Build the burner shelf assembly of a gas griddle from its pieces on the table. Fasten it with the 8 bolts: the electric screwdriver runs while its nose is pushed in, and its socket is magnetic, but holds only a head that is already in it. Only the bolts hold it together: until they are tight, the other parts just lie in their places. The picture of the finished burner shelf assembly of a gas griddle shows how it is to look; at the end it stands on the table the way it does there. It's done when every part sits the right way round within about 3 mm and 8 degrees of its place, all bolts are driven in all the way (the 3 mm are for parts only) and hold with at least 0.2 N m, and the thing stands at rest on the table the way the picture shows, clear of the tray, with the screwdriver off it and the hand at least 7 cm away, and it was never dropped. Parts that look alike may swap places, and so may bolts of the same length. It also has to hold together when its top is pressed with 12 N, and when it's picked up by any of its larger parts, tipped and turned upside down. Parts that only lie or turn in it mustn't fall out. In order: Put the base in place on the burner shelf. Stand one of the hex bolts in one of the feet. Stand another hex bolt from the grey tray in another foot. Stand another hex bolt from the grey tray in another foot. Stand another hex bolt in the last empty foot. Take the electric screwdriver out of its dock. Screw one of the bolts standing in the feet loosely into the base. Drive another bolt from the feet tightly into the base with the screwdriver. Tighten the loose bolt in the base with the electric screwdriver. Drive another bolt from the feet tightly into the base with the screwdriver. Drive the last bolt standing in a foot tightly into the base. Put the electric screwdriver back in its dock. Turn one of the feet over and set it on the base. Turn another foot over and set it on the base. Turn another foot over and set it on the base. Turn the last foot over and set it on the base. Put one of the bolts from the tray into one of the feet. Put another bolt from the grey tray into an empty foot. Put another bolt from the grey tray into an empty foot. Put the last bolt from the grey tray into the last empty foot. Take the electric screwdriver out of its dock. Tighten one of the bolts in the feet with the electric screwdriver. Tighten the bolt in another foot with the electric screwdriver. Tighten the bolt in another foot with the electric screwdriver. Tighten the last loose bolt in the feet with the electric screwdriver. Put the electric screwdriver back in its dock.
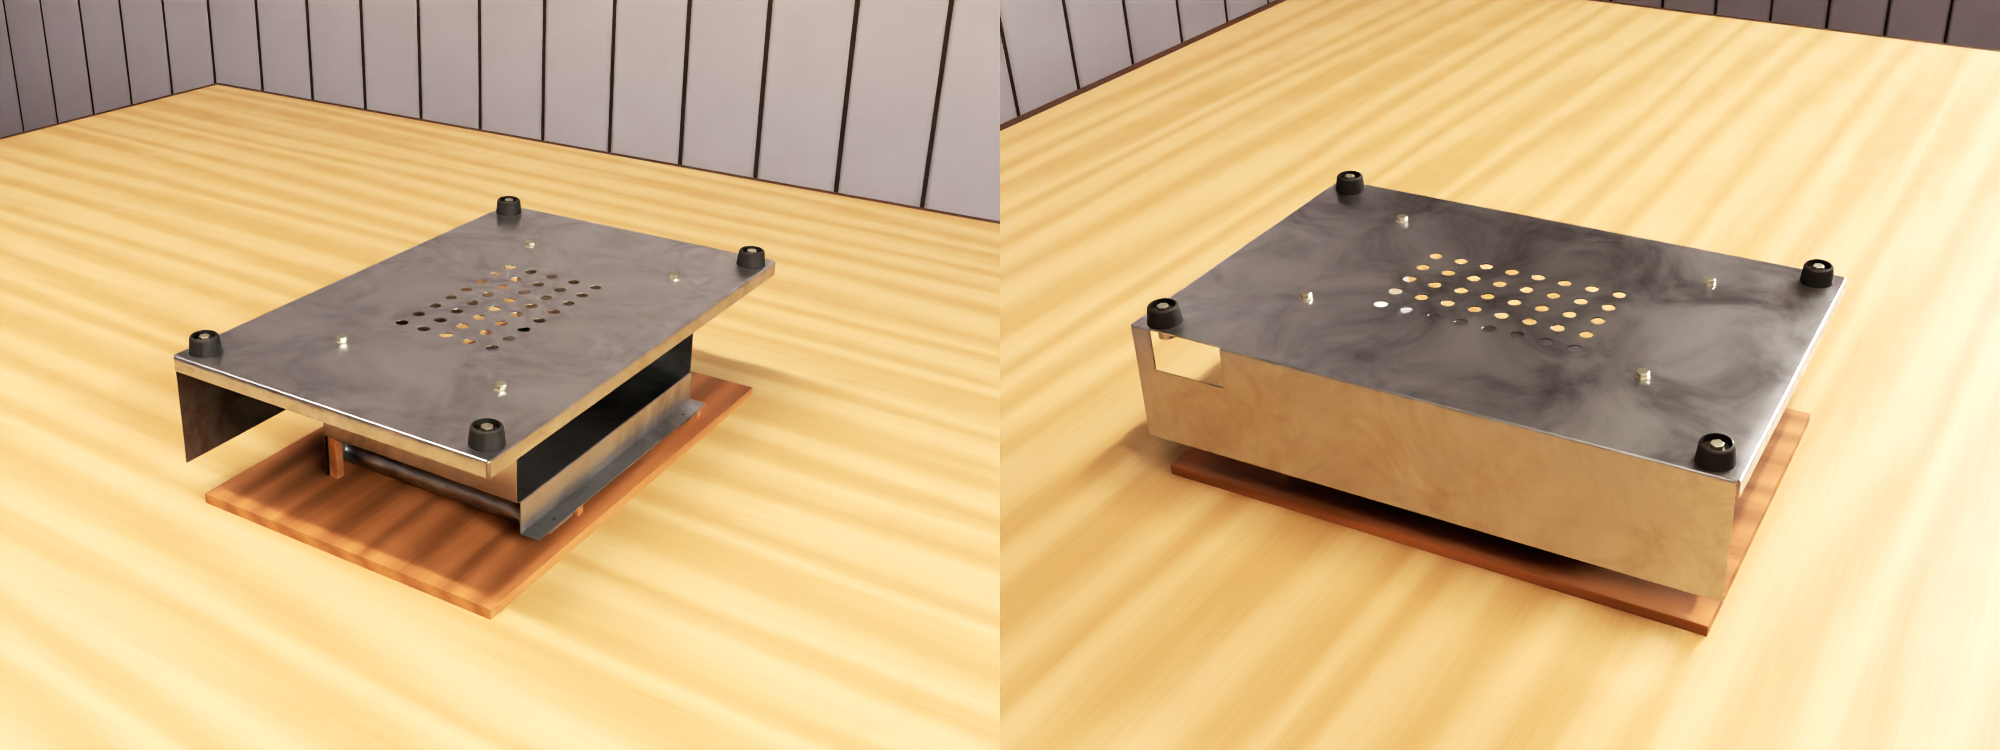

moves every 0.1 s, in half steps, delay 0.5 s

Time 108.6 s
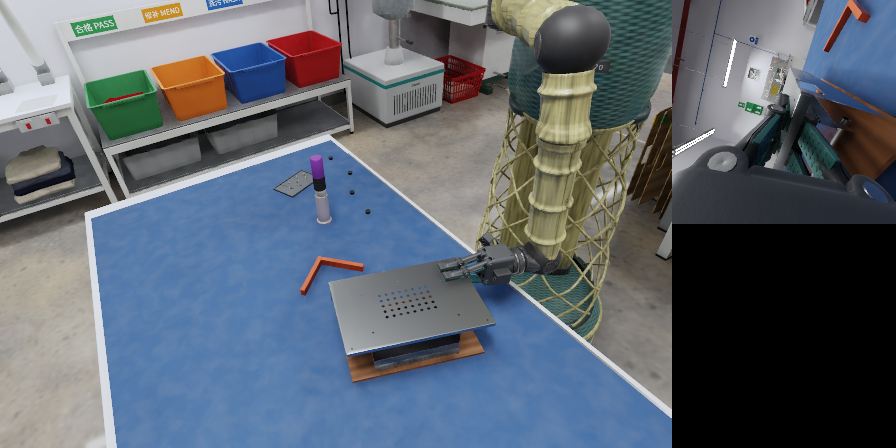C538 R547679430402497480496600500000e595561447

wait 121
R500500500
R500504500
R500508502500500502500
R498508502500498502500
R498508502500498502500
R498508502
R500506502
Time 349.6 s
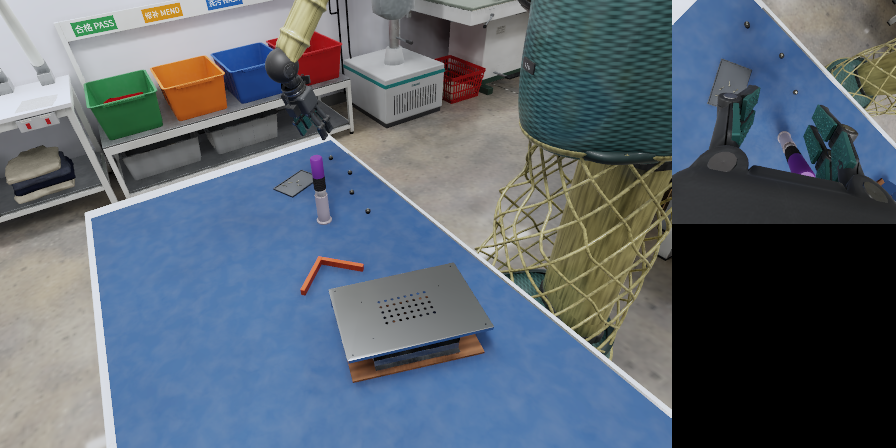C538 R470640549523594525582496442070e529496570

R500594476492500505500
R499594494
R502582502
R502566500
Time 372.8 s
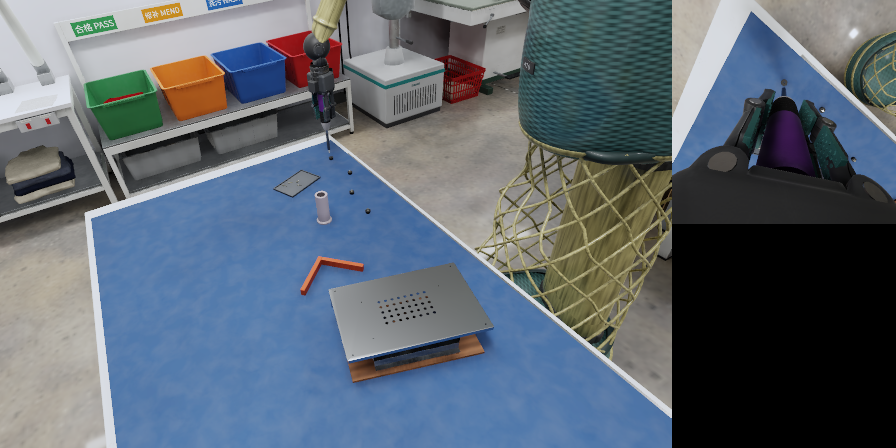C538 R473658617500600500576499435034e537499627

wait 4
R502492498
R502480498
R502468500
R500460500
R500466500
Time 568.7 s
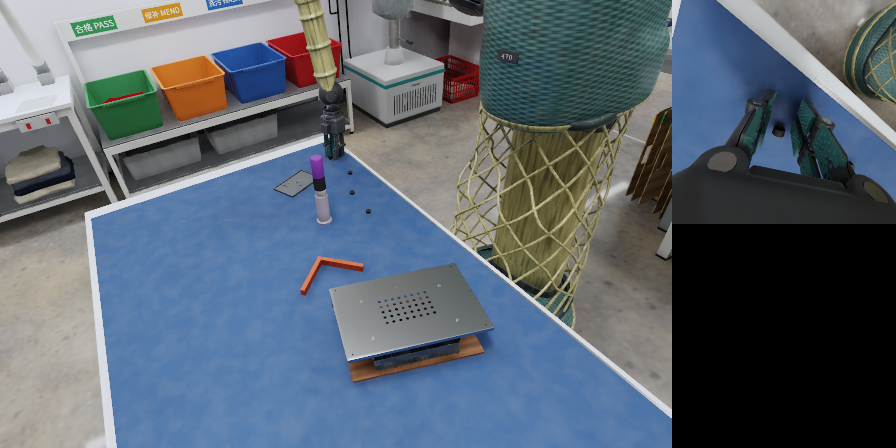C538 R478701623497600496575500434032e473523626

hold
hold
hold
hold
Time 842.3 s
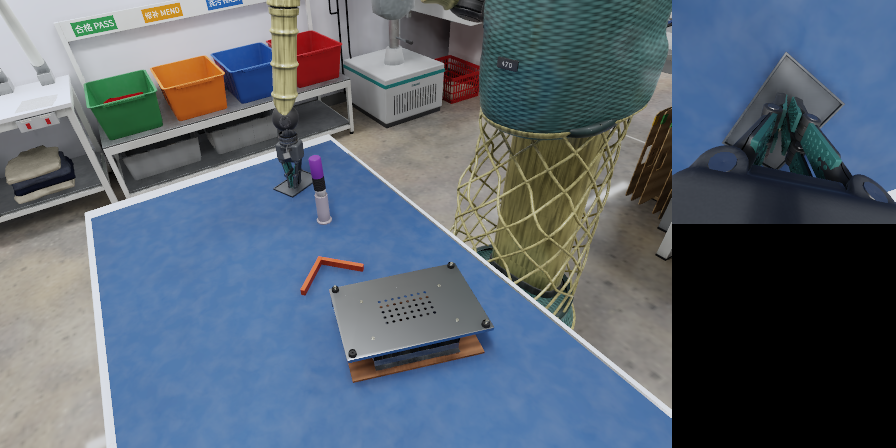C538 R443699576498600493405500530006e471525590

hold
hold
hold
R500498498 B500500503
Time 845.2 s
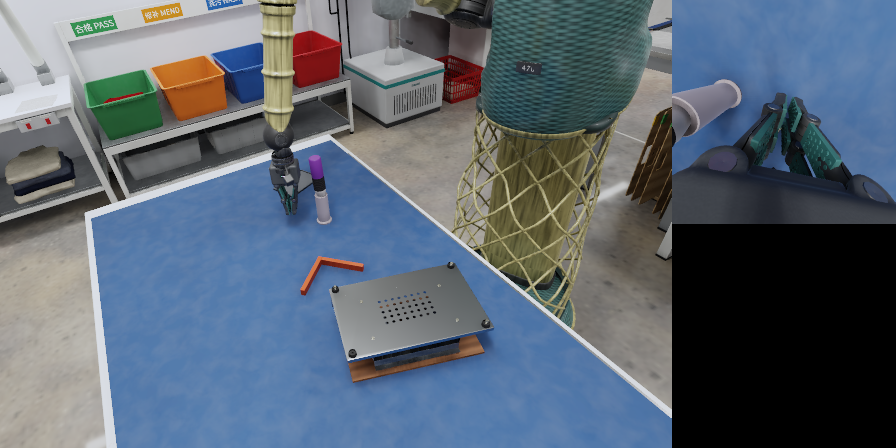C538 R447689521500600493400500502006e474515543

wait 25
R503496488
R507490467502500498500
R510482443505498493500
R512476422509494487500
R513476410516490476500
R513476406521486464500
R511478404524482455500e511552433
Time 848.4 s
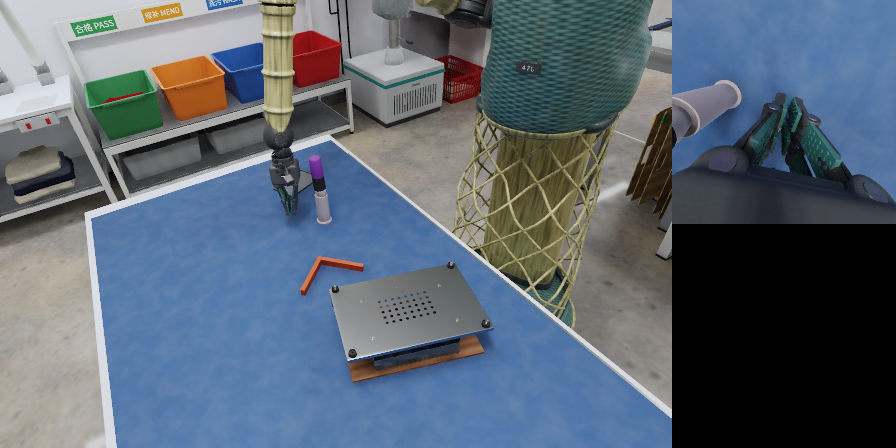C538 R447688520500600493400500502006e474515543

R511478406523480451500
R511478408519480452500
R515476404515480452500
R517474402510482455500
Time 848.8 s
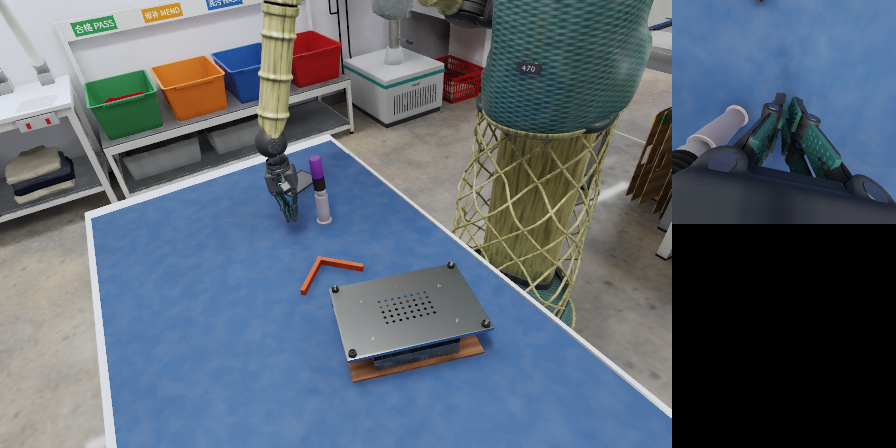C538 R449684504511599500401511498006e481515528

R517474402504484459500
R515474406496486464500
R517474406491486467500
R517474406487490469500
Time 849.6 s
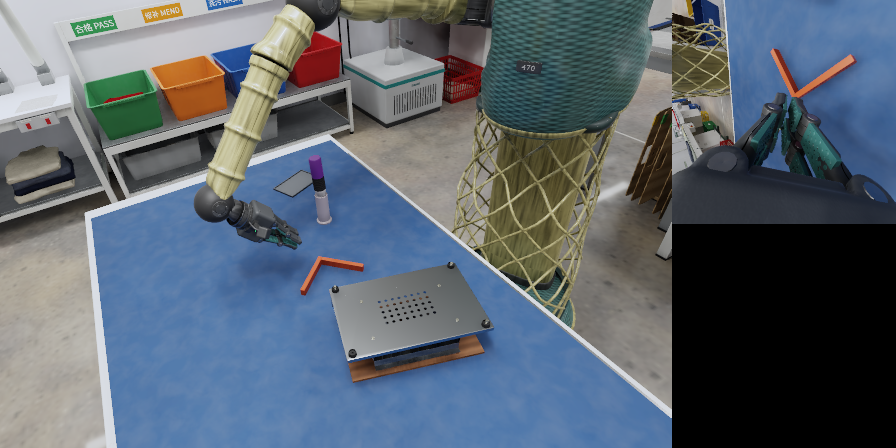C538 R455673462563572530431569480006e483549505

R514486398454502482500
R512488400445506487500
R513488402437512490500
R510488415433516495500
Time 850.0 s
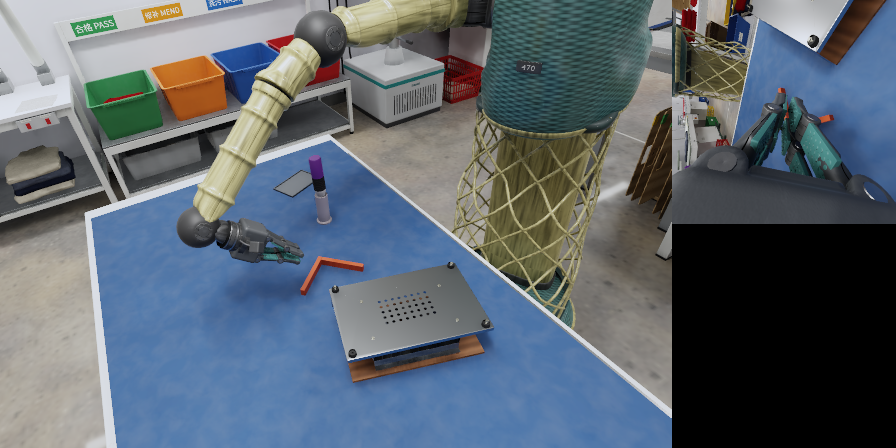C538 R458667440574561527448578465006e485567499

R509486427434520500500
R509486429434522506500
R513490426435524512500
R516498420443522514500e470480539
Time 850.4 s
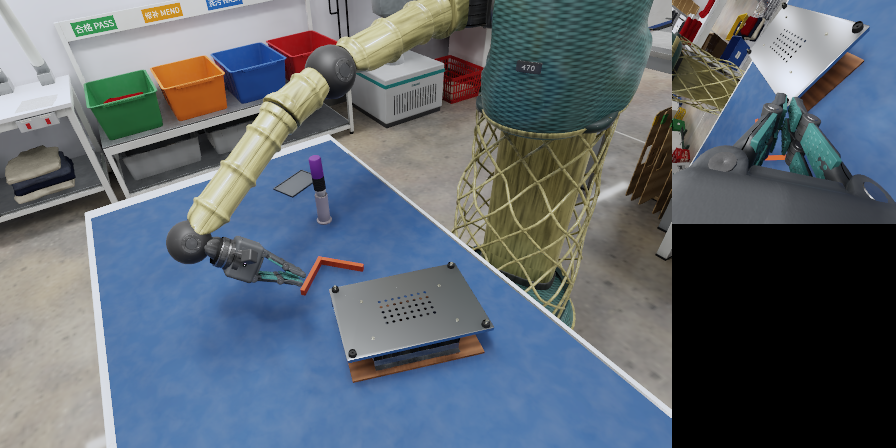C538 R462664418582557507457568440006e489582496

R518502414455520514500
R516516422469516511500
R514522436482510506500
R512532461492504503500
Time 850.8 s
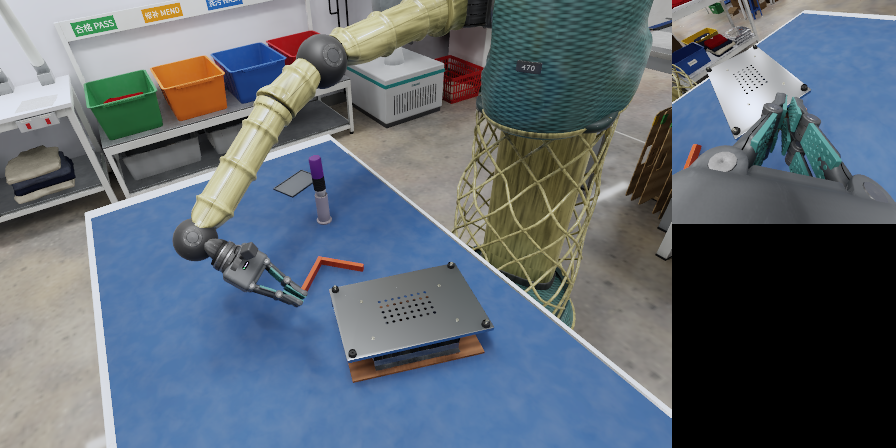C538 R465661400581551471450534421006e483576502

R506532481
R501524494
R500512500
R500500500500502500500
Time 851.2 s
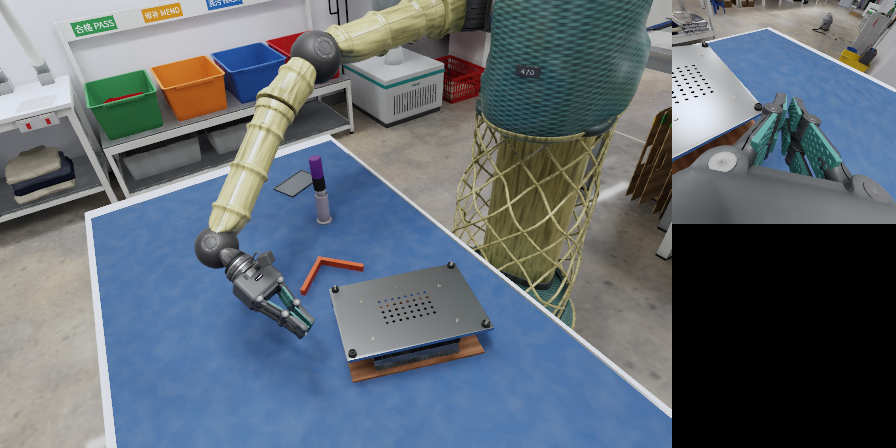C538 R469662383571544445438502422006e481576505

R500498500
hold
hold
hold
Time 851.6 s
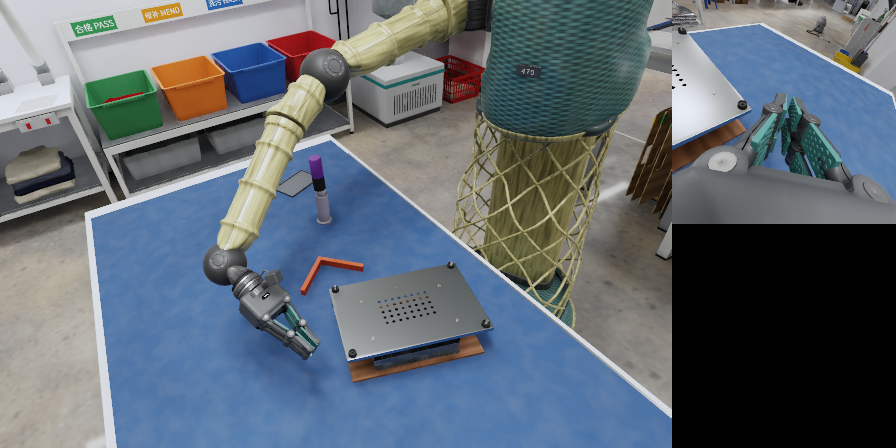C538 R471668377570542442437499423006e485585500

hold
hold
hold
hold
hold
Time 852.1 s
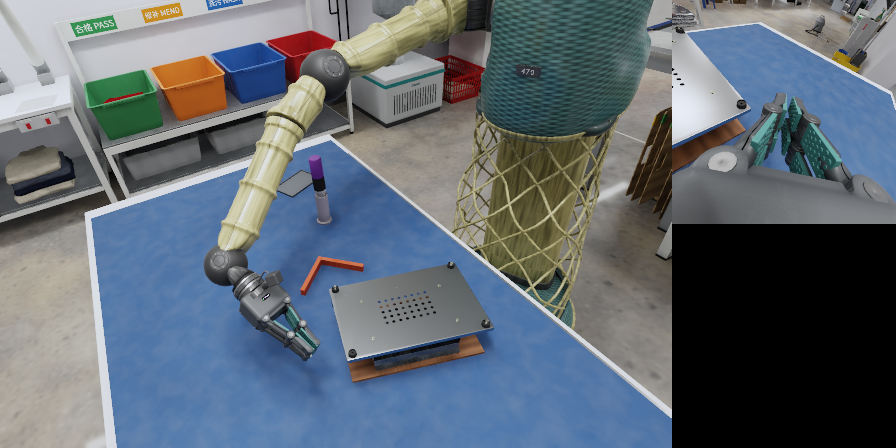C538 R470669377569542442436499423006e485585501

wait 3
R502500502
R515500505
R529500507500500502500
R545500510
R555502513
R558500514
R556502515
R548504513
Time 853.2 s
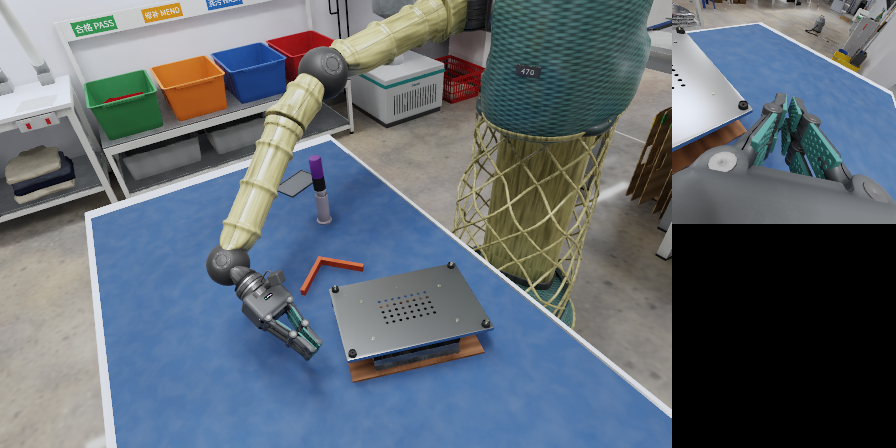C538 R472669378569542441436498423006e484584501

R539506510
R523508506
R510512503
R504510502
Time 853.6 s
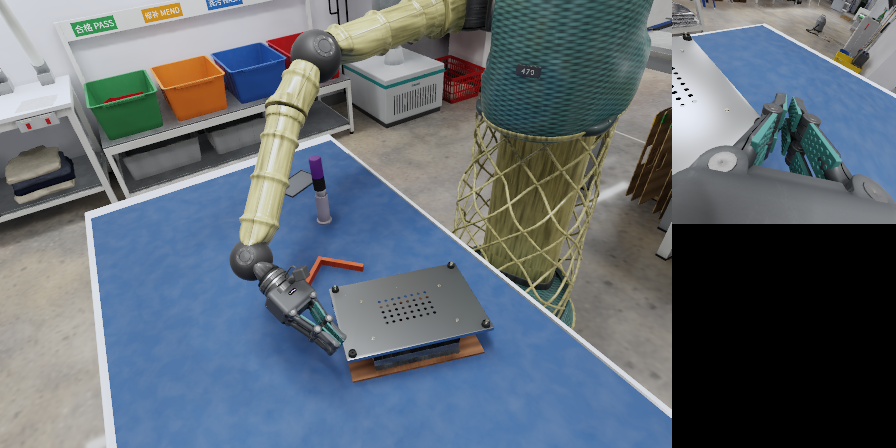C538 R484669380569543441436498423006e481575505

hold
hold
hold
hold
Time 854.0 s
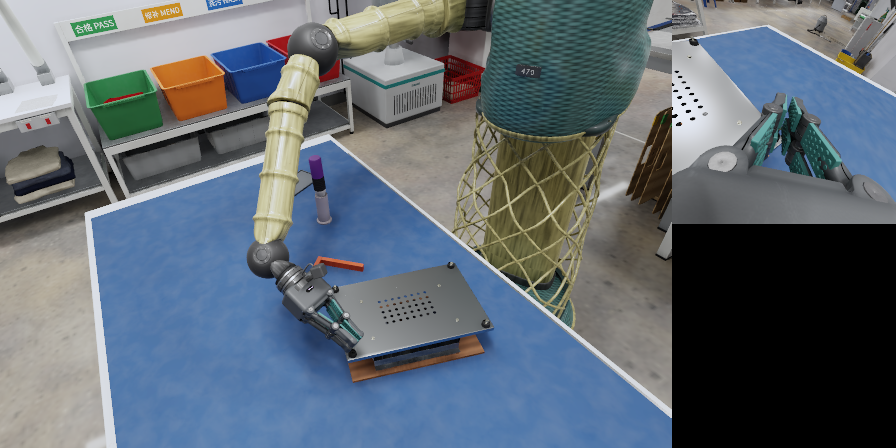C538 R491671382569543442436498423006e479572507

hold
R500500500
R500502500
R502506500
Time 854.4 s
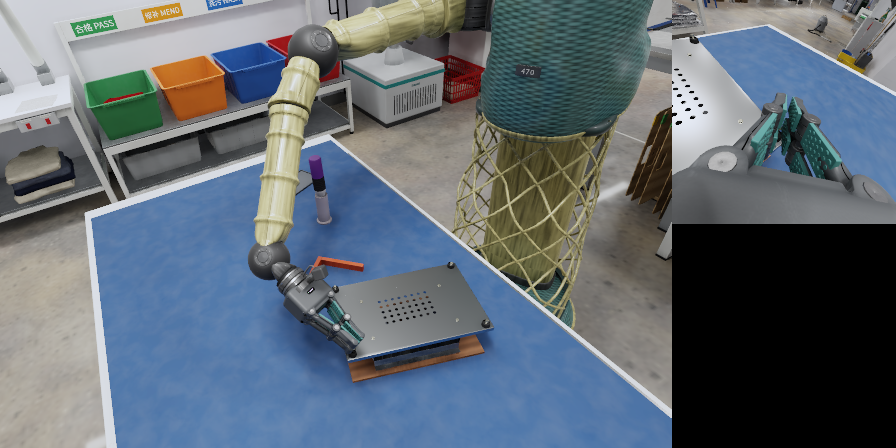C538 R491672382569543442436498423006e479573507

R502506500
R500504498
hold
R500502500
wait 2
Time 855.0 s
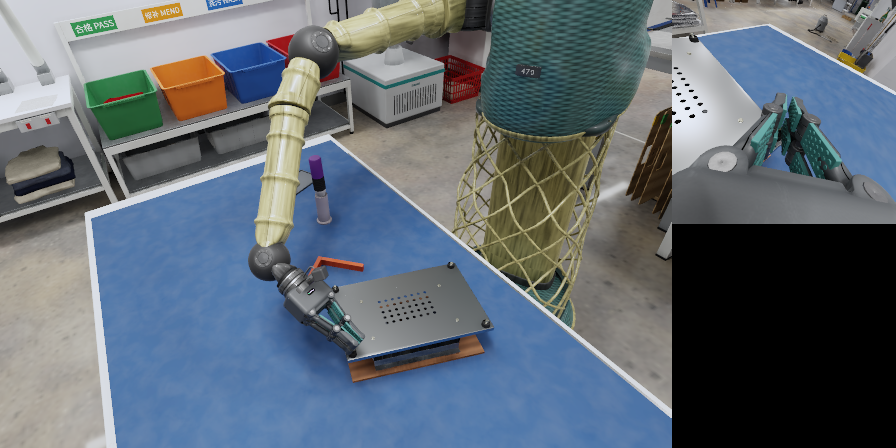C538 R491673382569543442436498423006e480574507

hold
R500502498
R502502500
R504502500
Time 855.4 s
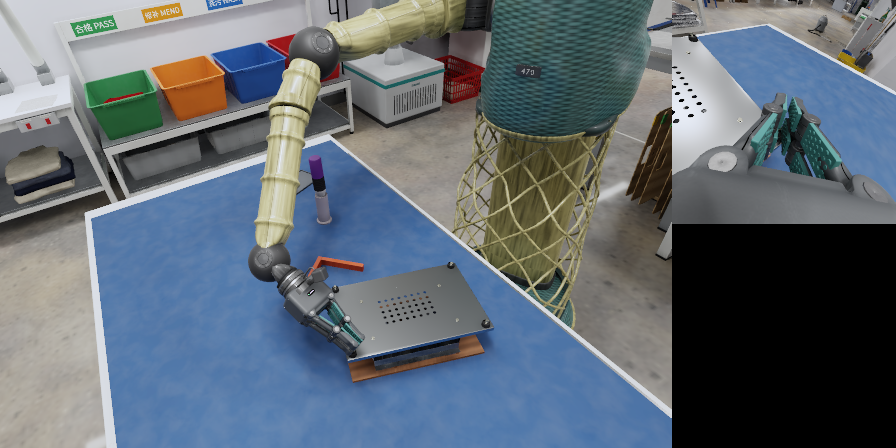C538 R491673382569543442436498423006e480574506

hold
R502502498
hold
R504502500
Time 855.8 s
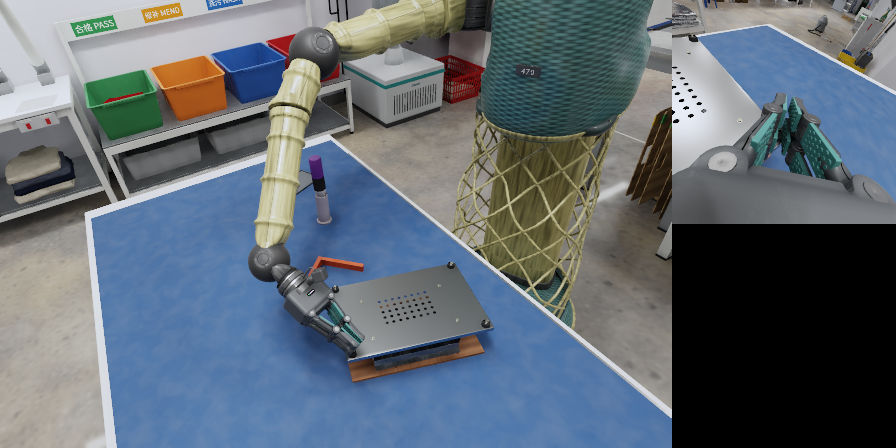C538 R491673382569543442436498423006e480574506

hold
R498500500
hold
R500502502
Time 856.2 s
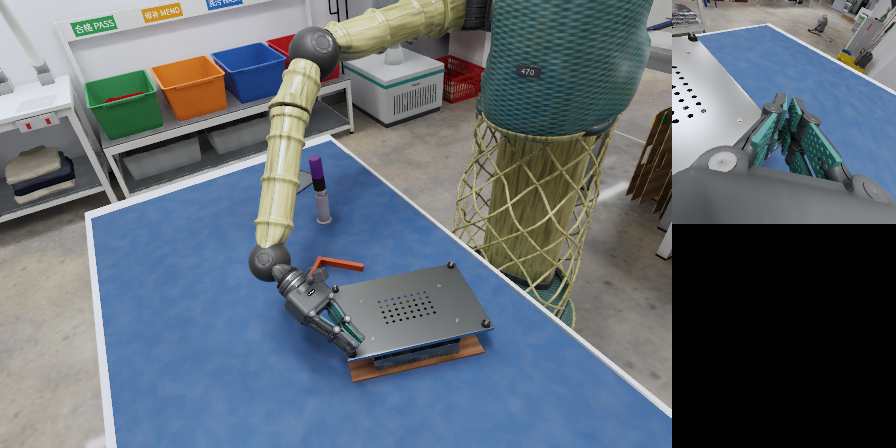C538 R491673382569543442436498423006e480574506

hold
R500504502
hold
R500502500
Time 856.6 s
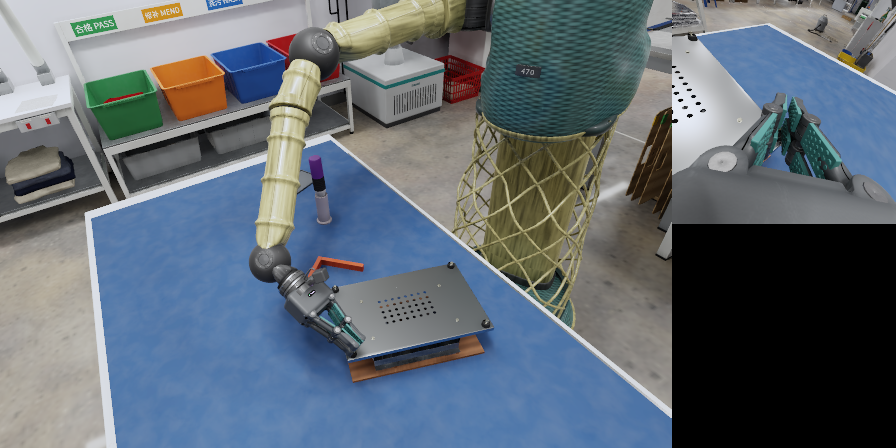C538 R491673382569543442436498423006e480574506

hold
hold
hold
hold
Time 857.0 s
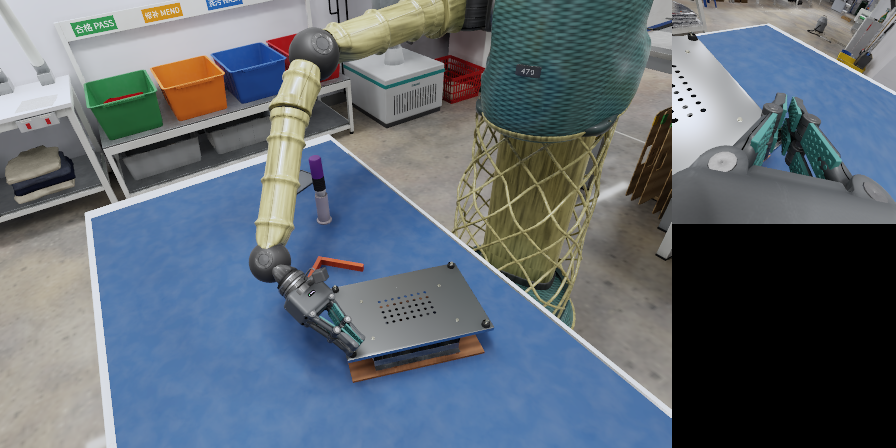C538 R491673382569543441436498423006e480574506

Re507492491
hold
hold
R502502502496500496500
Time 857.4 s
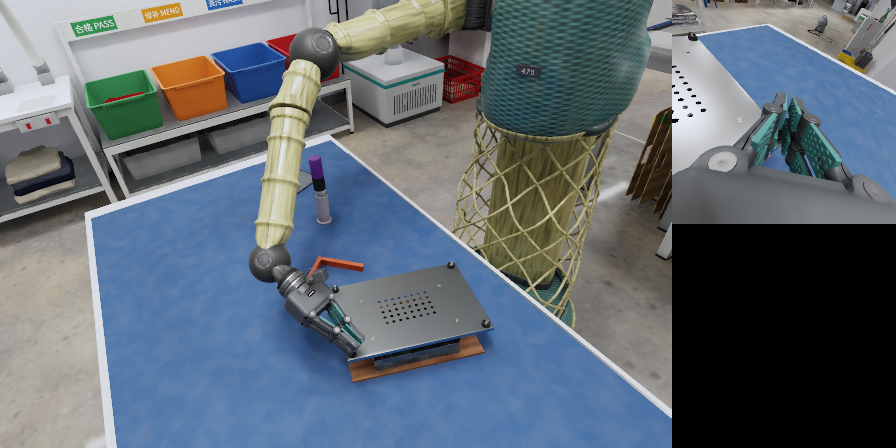C538 R491673382569543442436498423006e480574506

R498502502493500489500
R496502502488500481500
R494502505484500477500
R494502505482500478500
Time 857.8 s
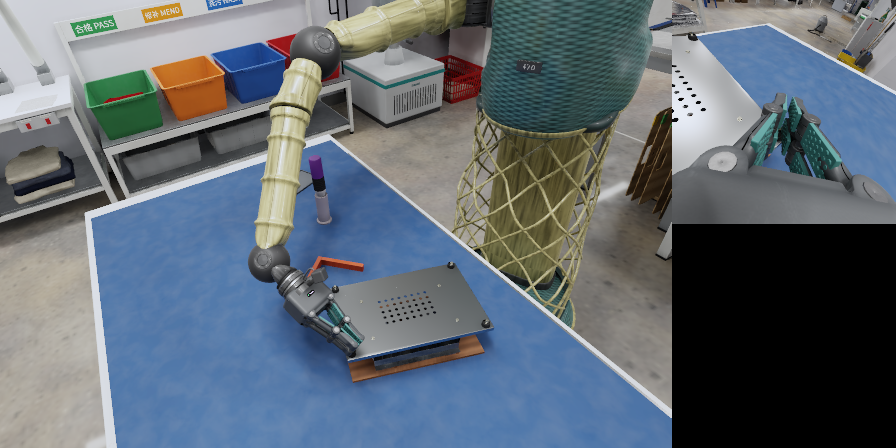C538 R491673382569543442436498423006e481573505

R494502505482500478500
R496502502484502479500
R496502502488502483500
R498500502493500491500
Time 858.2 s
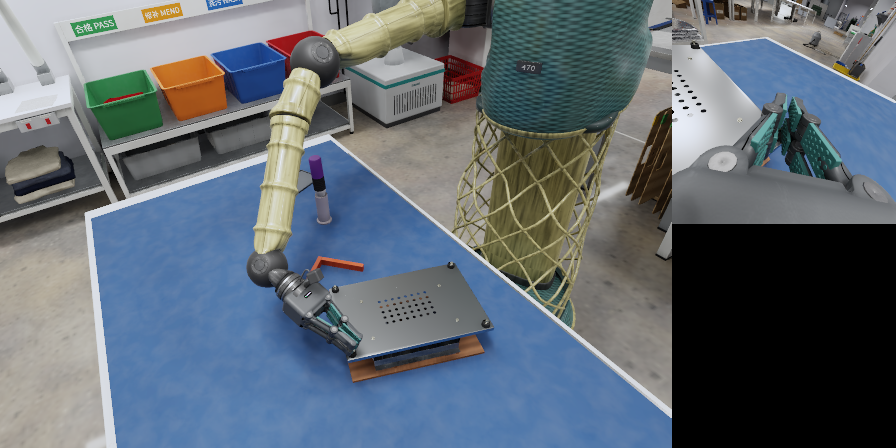C538 R490673383573532439436499423006e480579507

hold
hold
hold
hold
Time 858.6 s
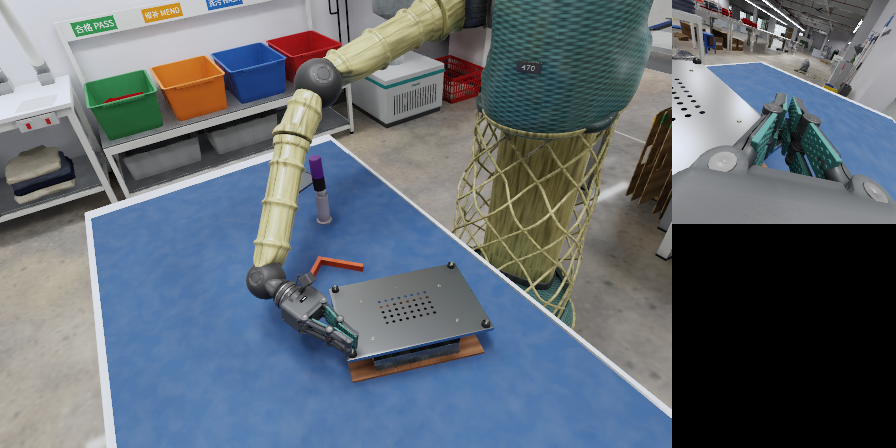C538 R489674383576513436436500424006e480592509

hold
hold
R500498500
R500496500
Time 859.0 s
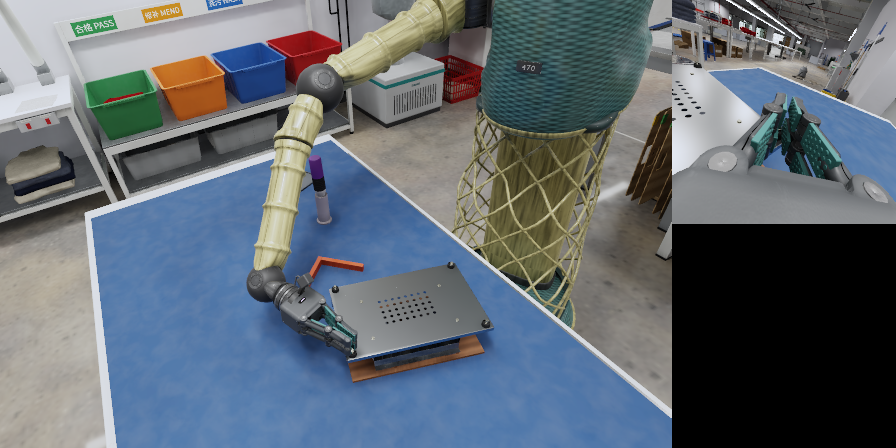C538 R489674384576510436436500424006e481596510

hold
hold
hold
hold
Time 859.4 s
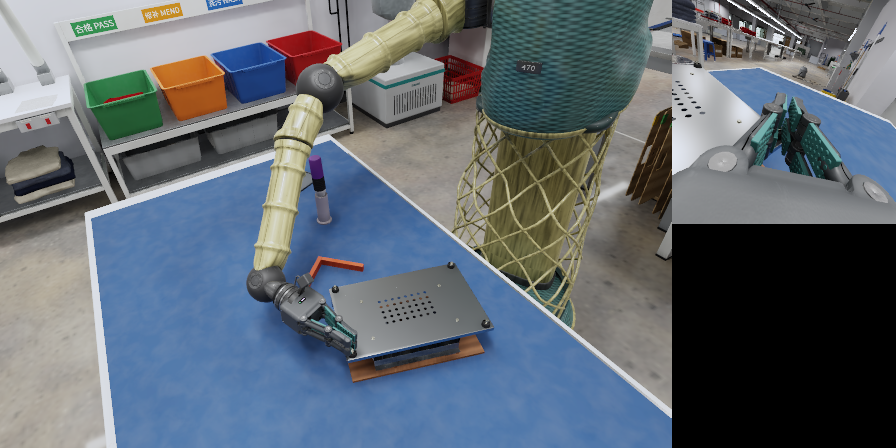C538 R489674384576510436436500424006e481595510

hold
hold
R502500500500500500518
hold
hold
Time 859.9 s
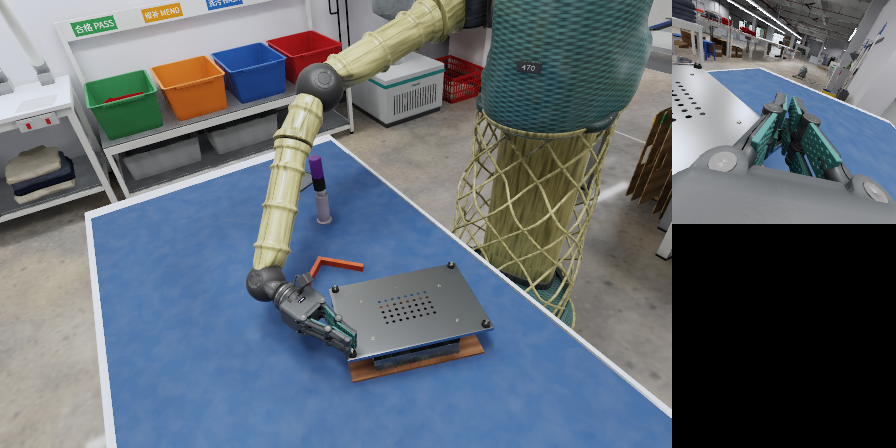C538 R489674384576510436436500424006e480595510

R500498500
hold
hold
hold
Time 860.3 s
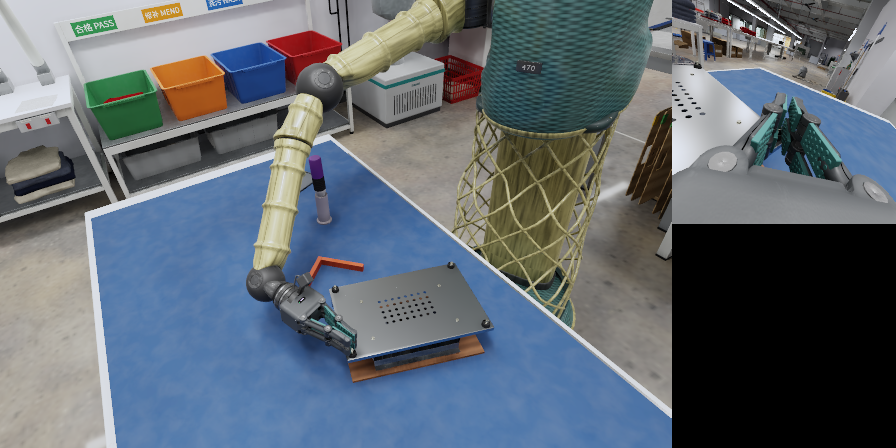C538 R489674384576510436436500424020e480595510

hold
hold
hold
hold
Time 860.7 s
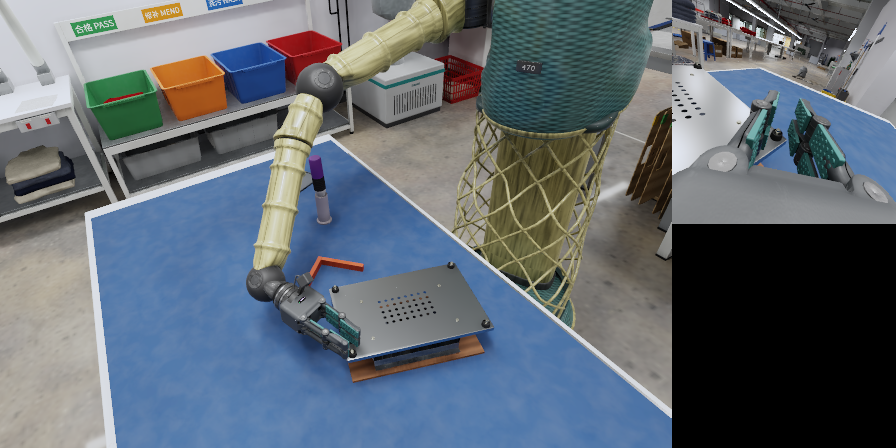C538 R489674384576510436436500424024e480595510

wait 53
R496484504
R489466513500500500540
R481446530498498504540
R478436546497496508540
R478438564496490517514
R480448582492484525500
R483458590489476533500
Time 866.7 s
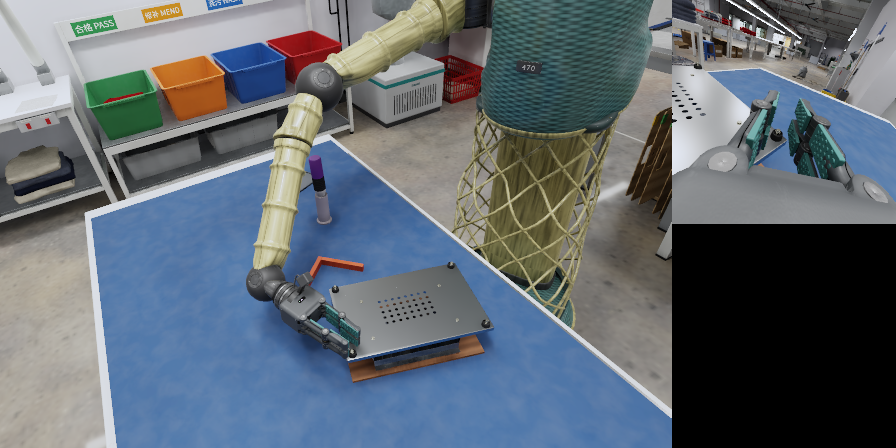C538 R489673384576510436436500424024e480594510

R483466596486468540500
R487470596482462544500
R487472598481458548500
R487470598480456546500
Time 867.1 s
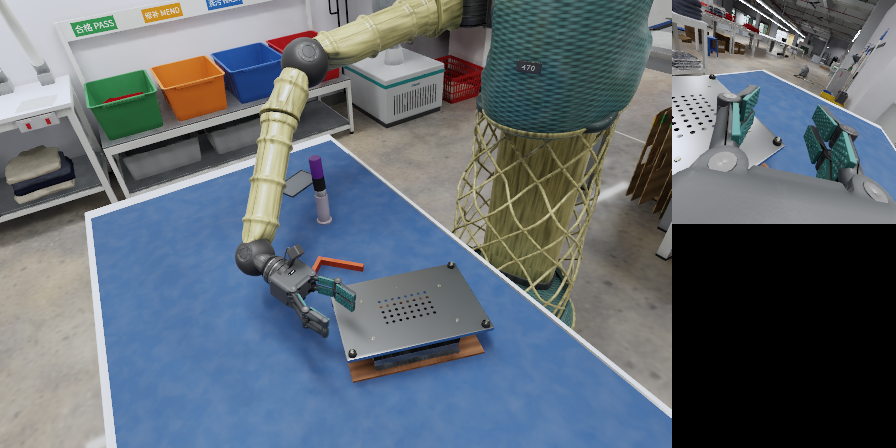C538 R484661394577514438438494422070e472580520

R488470600480454544500
R488472600480454542500
R490472599480454540500
R490472599480456538500e498432562
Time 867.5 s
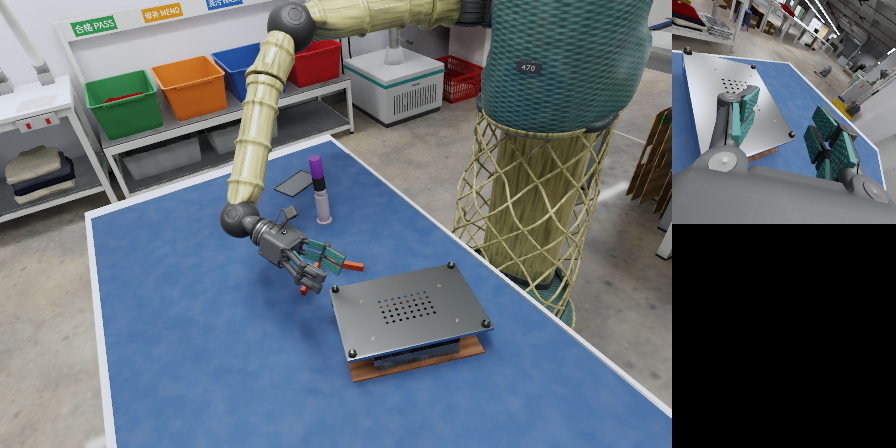C538 R481653414582530452460470413070e466562532

R490470601481456536500
R490470601481456536500
R490470599481456536500
R492472599485458536500
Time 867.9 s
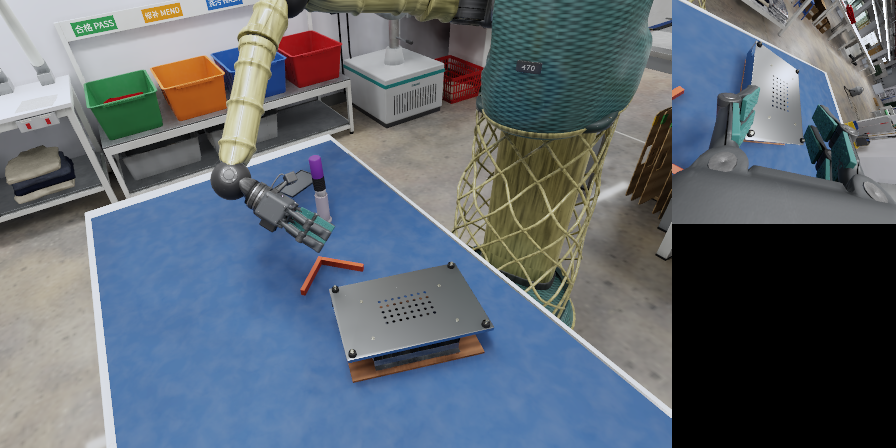C538 R478646438580554473507448415070e464541546

R492472599487458535500e514436579
R489472597487460535500
R489472597487460535500
R492472599490462537500
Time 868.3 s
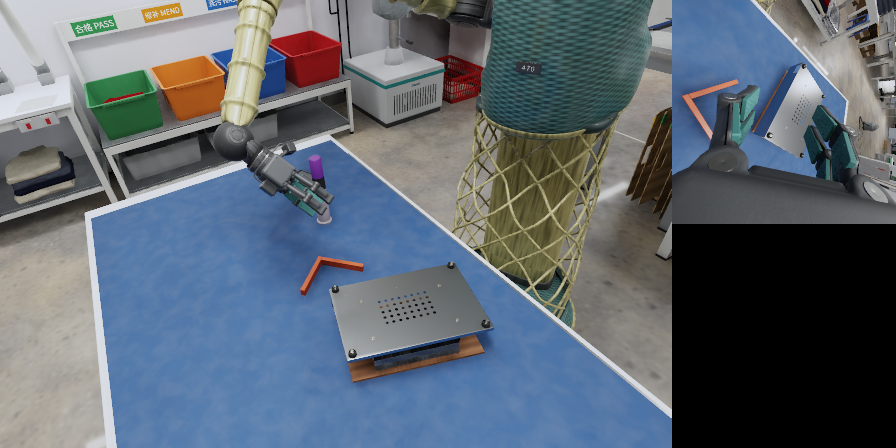C538 R476641457571569485542442430070e464530559

R492472599494464539500
R492472599496466541500e546432578
R492474599498468540500
R494488599499472534500
